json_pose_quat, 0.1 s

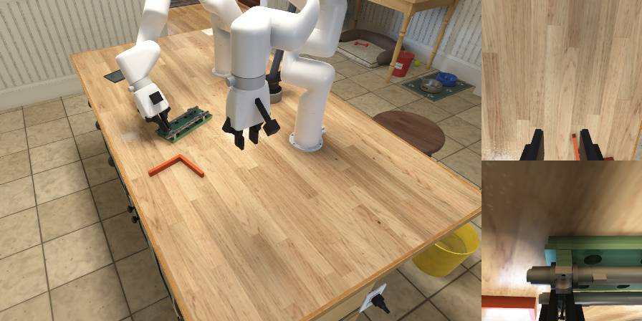R 507 49 60, -21 51 -83, -93 -38 1, 6. L 423 501 269, 0 0 -100, 100 7 0, 34. Camera 769 1074 771, -38 -65 -66, -87 50 0
{"right": {"position": [0.507, 0.049, 0.060], "rotation": [0.158, -0.793, 0.536, 0.242], "gripper": 0.006}, "left": {"position": [0.423, 0.501, 0.269], "rotation": [0.003, 0.681, 0.732, 0.000], "gripper": 0.034}}

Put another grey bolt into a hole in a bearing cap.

{"right": {"position": [0.504, 0.048, 0.059]}}
